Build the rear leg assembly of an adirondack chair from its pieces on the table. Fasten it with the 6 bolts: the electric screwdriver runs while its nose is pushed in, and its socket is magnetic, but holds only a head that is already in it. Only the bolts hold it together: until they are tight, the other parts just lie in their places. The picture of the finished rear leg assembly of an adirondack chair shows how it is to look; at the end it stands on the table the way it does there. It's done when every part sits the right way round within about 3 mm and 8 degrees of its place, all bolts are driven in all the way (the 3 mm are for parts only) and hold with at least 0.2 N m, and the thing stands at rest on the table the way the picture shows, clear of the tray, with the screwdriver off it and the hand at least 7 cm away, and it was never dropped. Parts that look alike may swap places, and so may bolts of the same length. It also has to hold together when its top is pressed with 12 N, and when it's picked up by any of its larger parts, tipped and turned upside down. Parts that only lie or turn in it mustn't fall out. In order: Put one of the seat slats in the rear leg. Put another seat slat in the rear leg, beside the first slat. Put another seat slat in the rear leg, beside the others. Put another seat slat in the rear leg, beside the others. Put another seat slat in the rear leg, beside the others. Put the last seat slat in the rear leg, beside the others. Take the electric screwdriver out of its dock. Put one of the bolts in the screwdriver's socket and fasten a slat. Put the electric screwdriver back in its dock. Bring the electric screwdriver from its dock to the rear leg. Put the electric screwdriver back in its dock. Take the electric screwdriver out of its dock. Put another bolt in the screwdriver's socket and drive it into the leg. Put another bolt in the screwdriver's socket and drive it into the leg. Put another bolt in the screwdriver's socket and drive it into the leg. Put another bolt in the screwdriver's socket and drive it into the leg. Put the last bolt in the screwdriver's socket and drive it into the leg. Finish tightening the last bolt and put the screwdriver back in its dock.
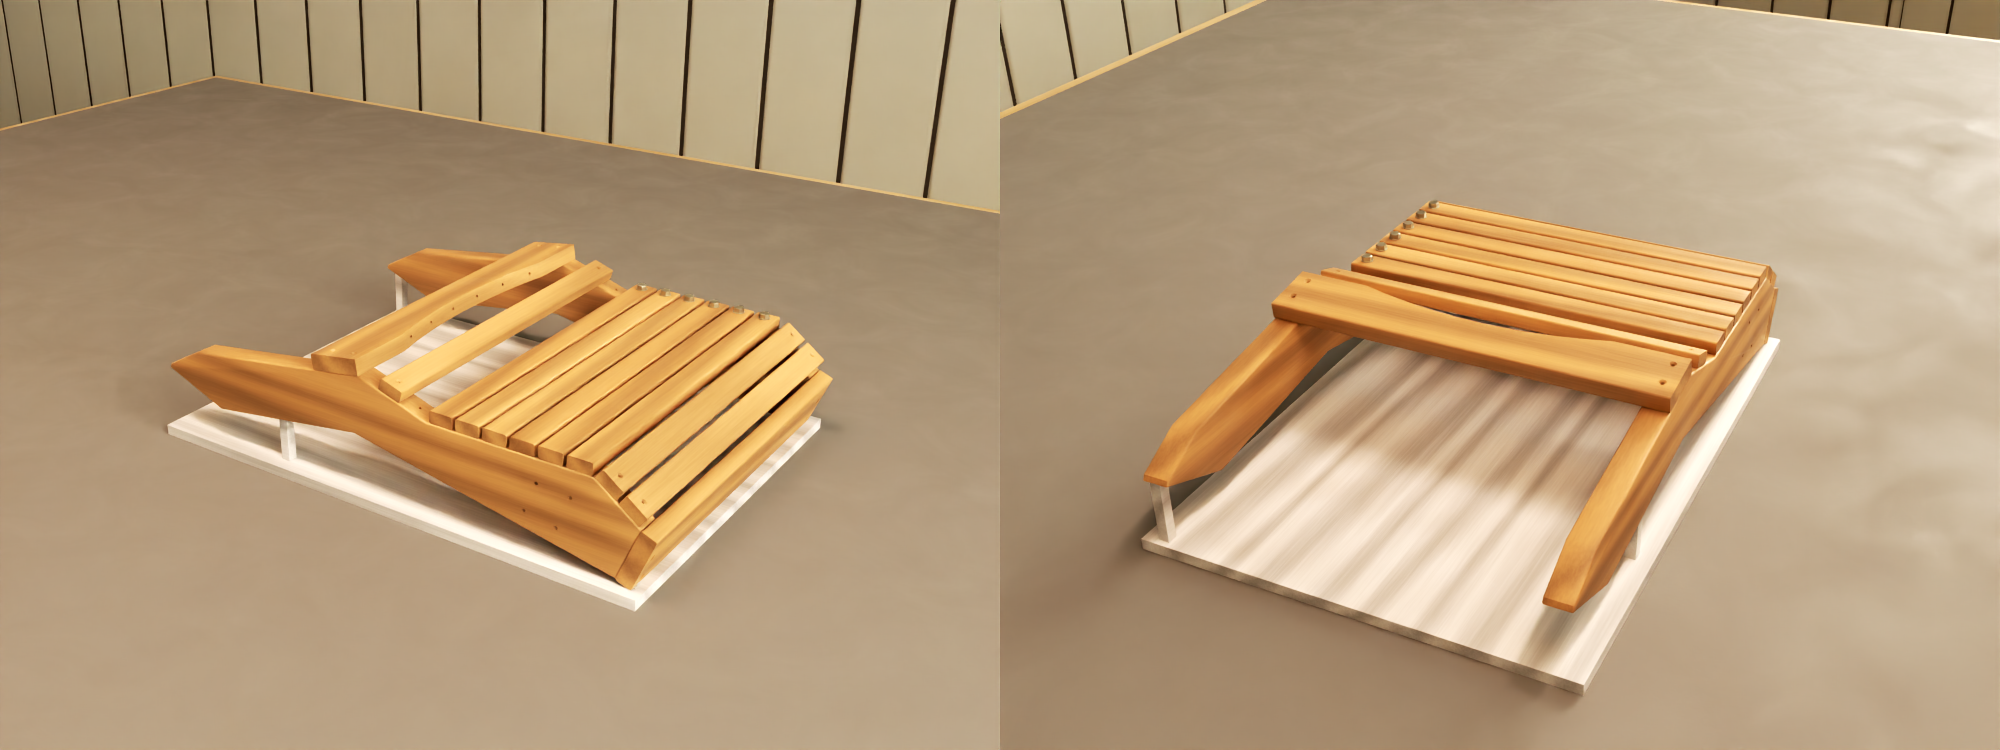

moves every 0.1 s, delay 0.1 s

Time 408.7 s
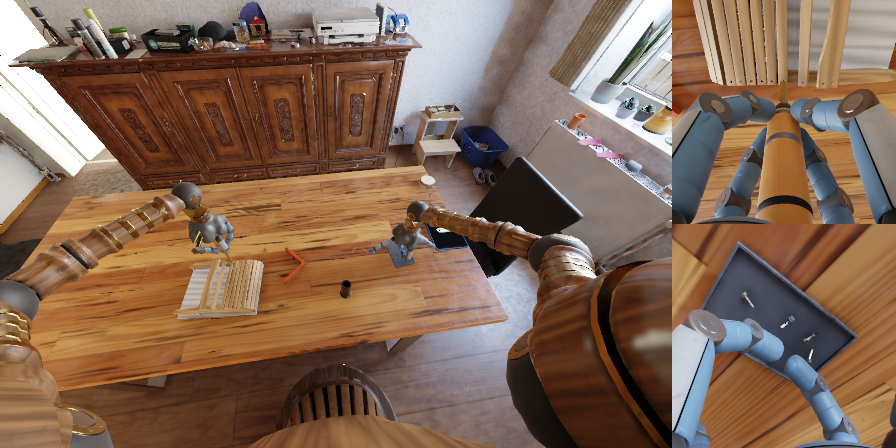C552 R577740398500600500511500401009t500485663i646500658m500514663r354500658e631621321 L387700378499600499433499425023t500522678i523499679m499479679r479499679e348608284

L500500498t497480488
L500501498t497480488r528498483
L500500499t497480488
Lt497480488r529498482
Lt497480488
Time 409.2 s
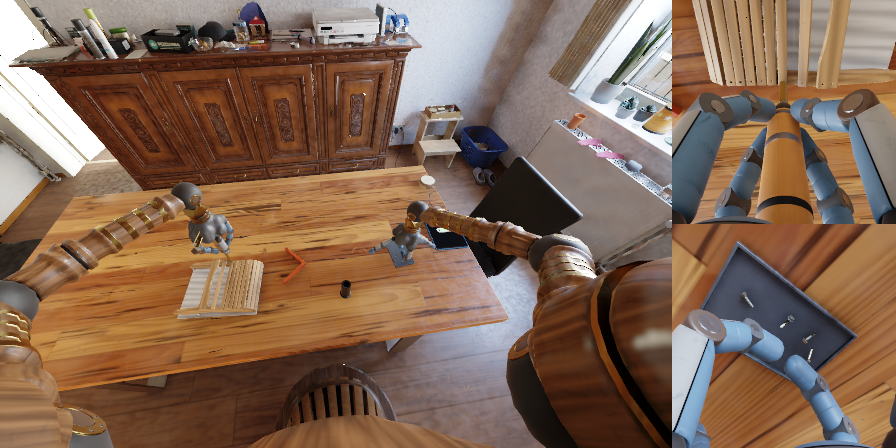C552 R577740399500600500511500401009t500485663i646500658m500514663r354500658e630621321 L387700378499600499433499425023t500522678i523499679m499479679r480499679e348608284

Lt497480488
Lt497480488r528498483
L500500499t497480488
Lt497480488i468499479
L500499499t497480488r529498482
L500497499t497480488
L501494498t497480488
L503492498t497480488m500531480
L505492496t497480488
